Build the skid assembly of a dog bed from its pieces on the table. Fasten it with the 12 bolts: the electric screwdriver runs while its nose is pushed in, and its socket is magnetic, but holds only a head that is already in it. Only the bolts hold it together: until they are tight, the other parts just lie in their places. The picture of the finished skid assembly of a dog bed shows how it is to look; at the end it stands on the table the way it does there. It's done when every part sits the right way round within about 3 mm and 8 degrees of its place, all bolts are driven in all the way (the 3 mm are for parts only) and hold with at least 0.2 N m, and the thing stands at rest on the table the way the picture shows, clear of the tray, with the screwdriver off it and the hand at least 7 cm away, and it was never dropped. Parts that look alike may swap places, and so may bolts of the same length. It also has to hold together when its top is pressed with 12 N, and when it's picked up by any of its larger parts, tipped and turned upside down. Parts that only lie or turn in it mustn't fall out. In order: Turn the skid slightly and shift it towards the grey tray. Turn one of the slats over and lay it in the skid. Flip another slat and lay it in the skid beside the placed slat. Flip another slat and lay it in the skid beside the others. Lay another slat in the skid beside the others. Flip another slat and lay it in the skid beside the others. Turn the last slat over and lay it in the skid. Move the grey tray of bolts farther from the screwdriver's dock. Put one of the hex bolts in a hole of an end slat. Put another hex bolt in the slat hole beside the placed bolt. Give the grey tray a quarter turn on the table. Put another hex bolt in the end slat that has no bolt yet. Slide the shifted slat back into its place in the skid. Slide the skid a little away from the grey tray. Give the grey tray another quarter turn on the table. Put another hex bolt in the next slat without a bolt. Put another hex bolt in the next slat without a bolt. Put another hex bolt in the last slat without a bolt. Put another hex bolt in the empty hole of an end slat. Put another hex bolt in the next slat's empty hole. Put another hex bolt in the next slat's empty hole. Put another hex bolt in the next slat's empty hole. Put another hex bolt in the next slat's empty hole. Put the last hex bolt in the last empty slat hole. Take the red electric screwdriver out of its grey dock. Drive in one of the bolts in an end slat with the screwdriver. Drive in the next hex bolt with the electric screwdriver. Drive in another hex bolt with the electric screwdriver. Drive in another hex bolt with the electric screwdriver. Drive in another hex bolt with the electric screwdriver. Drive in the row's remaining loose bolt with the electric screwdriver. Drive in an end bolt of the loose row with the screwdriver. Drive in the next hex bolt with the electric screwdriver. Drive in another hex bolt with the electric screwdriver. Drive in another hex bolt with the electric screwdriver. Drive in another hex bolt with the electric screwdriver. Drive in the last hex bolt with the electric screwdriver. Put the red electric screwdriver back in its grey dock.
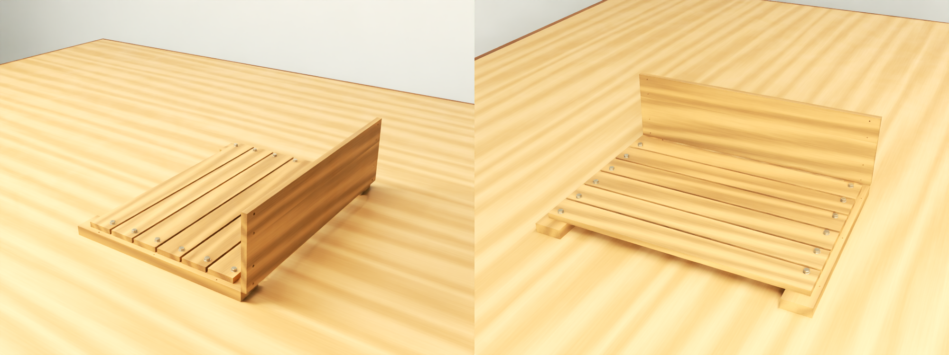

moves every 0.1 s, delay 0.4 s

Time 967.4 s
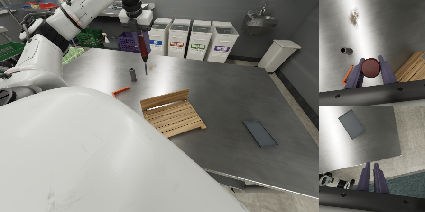C550 R636573253512598517583499444011e615526172 L483563392514595529591499458037e416529338 E544551

L529499456499515500500e509496504
L527499457499516500500
L527497457499516500500
L526500456499515500500
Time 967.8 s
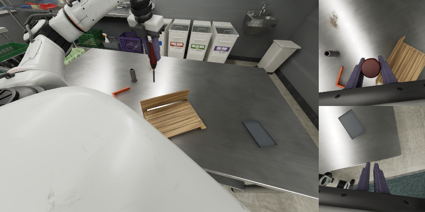C550 R636574253512598517583499444011e615526171 L496564374520595525579499439037e419529339 E544551

L526499457499515500500
L525499456499515500500e519495506
L525500455500516500500
L525499456500516499500
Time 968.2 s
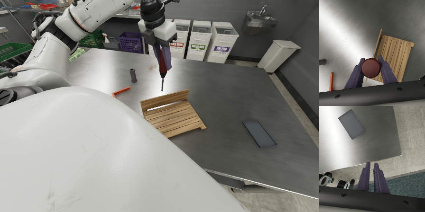C550 R636574253512598516583499444011e615526171 L507564355525595519563499422037e424528342 E544551

L525499455500515499500
L524501455500515499500
L523502454500515499500
L521502454499515499500e530494503
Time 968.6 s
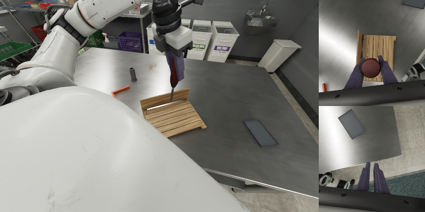C550 R636572253512598517583499444011e615525172 L519562335529595513542499409037e434524345 E544551

L519501454499515499500
L516502453500515499500
L514503454500513499500
L511503458500510499500
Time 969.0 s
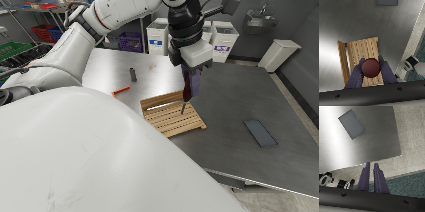C550 R636573253512598516583499444011e615525172 L529564315532595506520499402037e448523346 E544551

L507502466499507499500
L504501477499504499500
L501500487
L500500495
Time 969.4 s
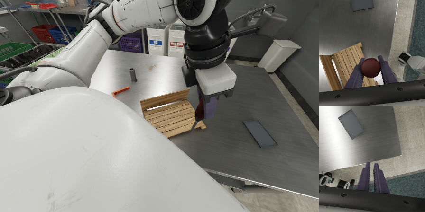C550 R636573253512598516583499444011e615526172 L535566296534594500501499400037e464521346 E544551

hold
hold
hold
hold
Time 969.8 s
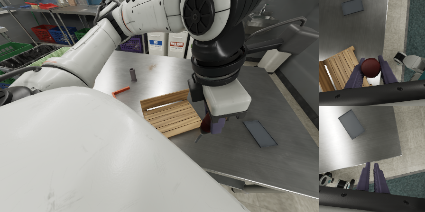C550 R636573253512598517583499444011e615526172 L536566289534594498498499400037e469520345 E544551

R500500501 B500500504
R499500506500499500500 L497499502500499500500 B500500515
R496500516500497500500 L492499506500497500500 B500500529
R492500525500495500500 L487499509500495500500 B500500543
R491499529500494500500 L485499509500495500500 B500500554
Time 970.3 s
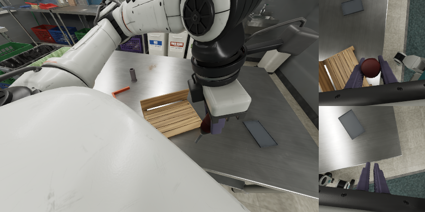C550 R636573253512598517583499444011e615526172 L536567289534594498498498400037e468520345 E544551

R491499527500495499500 L486499508500495500500 B500500562
R492500522500496499500 L488499507500495500500 B500500568
R494500517500497500500 L491498505500497500500e489496500 B500500571
R496500511500498500500 L494498503500498500500 B500500570
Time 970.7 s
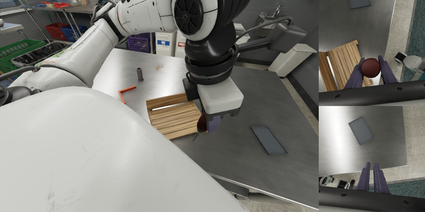C550 R634573261511598517586500449011e617525183 L532567292534594500503499400037e460521345 E544551

L498499501 B500500566
R501500496 L502499499 B500500560
R504500490501502500500 L505499496500502501500 B500500551
R506500484501503500500 L508499494501504500500 B500500540
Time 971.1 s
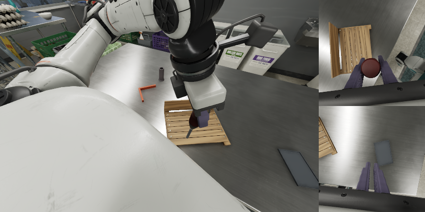C550 R631573270510598517589499454011e617525191 L528566294535594502509498400037e455520345 E544551

R508500478500504500500 L511499493501505500500 B500500526
R509500472500505500500 L514499491500505500500 B500500512
R509500470500506500500e497499472 L515499490500505500500
R507500474500505500500 L512499491500505500500
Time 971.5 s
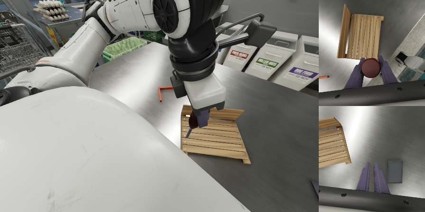C550 R632573268510598517588499452011e617525185 L529567294534594501508498400037e460520345 E544551

R503499484500503500500 L507498495
R501500493 L503498498
L501499500500501499500
L500499500
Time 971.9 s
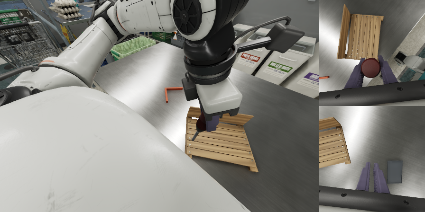C550 R635573256512598517584499445011e615525173 L535566290534594499500499400037e468520345 E544551

L499499500500500500500
hold
hold
hold
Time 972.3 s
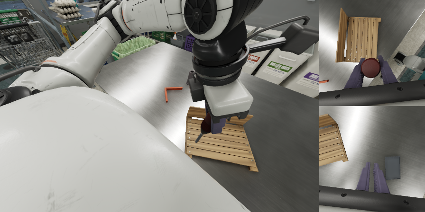C550 R636573253512598517583499444011e615525172 L536566289535594498497499400037e469520345 E544551

E496500
E477500
E446500
E412500
E388500
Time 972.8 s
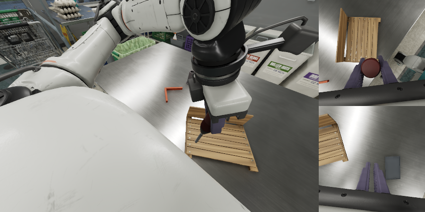C550 R636573254512598516583499444011e615525172 L536566289534594498498499400037e468520344 E544551

E381500
E392500
E420500
E454500
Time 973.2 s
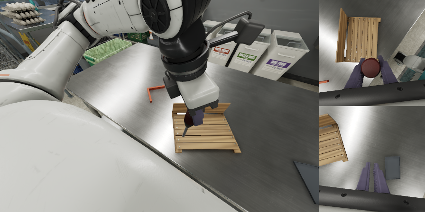C550 R622573295506598519596499473011e628525211 L516566298533594509529499404037e434520329 E526551

hold
hold
hold
hold
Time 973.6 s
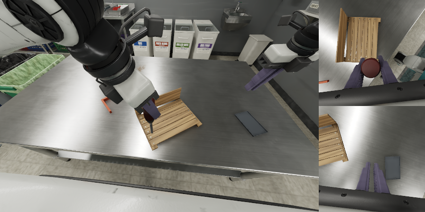C550 R588573337498598520599499512011e626525262 L489566299527594521564499423037e402520296 E503551

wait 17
R499500500500500500489 L500500500
R494500499502499500500 L501504499
R486502498505497501500 L503510498
R475506497508495502500 L504520497
R467510496510494502500 L504528497
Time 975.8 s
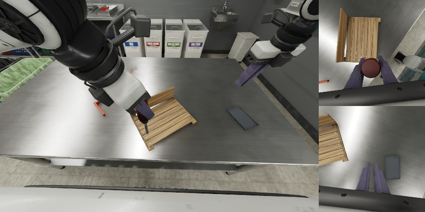C550 R585573339498598520599499515011e625525265 L488566299527594522566499425037e400520294 E502551

R460515495512493503500 L503531497
R455519494512493504500 L503529497500501500500
R455522494511493504500 L502522498
R455524494511493504500e498509504 L501514499
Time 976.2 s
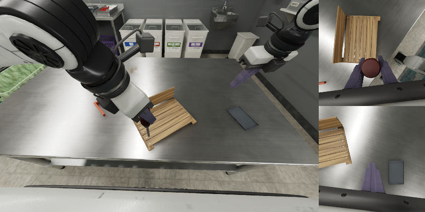C550 R575576338495595531598499521000e627527263 L489575298527594522566499425037e401524295 E502551

R456524493510493504500 L500507499
R457524494510493504500
R457526494510494504500
R458526493510494505500
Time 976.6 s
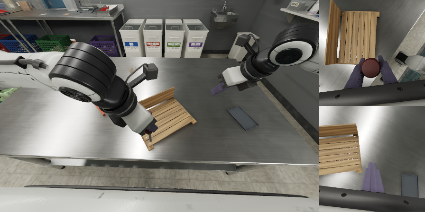C550 R555585336486587546595499531000e627532264 L490586297527594522565499424037e402530296 E502551

R459526493509493505500
R460528494509493505500
R460529494509494505500e483530512
R462530494509495505500
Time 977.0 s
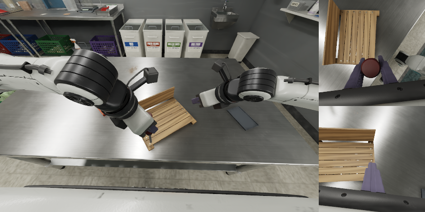C550 R536597333476578557592499540000e623540269 L490586297527594522565499424037e402531296 E502551

R468530495508495504500
R474529495506496503500
R483522497504497502500
R490515498
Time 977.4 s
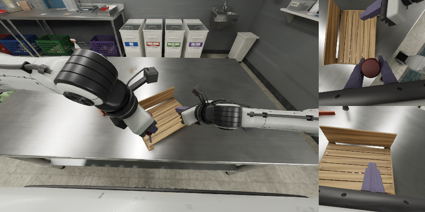C550 R518610331465568564588500548000e615553275 L490586297527594522565499424037e402531296 E502551

R496508499501500501500e497504501
hold
hold
hold
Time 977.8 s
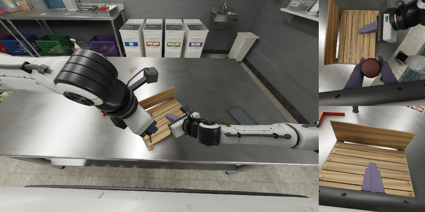C550 R510620329460563567585499552000e610564275 L490586297527594522565499424037e402531296 E502551

hold
hold
hold
hold
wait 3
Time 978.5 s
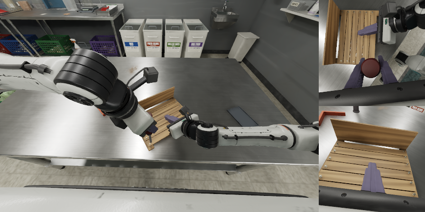C550 R509620329460562567585500552000e610563275 L490586297527594522565499424037e402531296 E502551

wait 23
R500502500
R499505500
R497509500
R497513500
R497515499
R498511499
R500508500
R500505500
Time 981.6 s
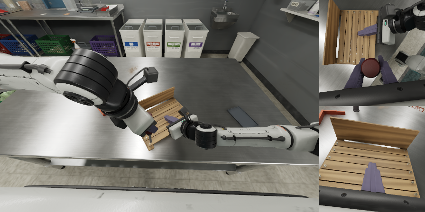C550 R509623329460562567585500552000e609566275 L490586297527594522565499424037e402531296 E502551

R500505500
hold
hold
hold
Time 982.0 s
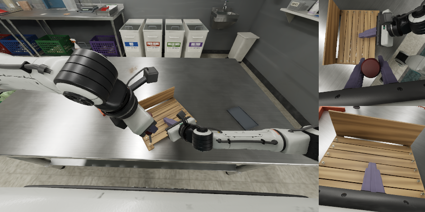C550 R508627329459562567585499552000e608568274 L490586297527594522565499424037e402531296 E502551

hold
hold
hold
hold
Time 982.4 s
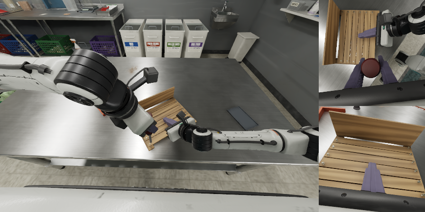C550 R507627330459561568585499552000e608568274 L490586297527594522565499424037e402531296 E502551

hold
hold
hold
hold
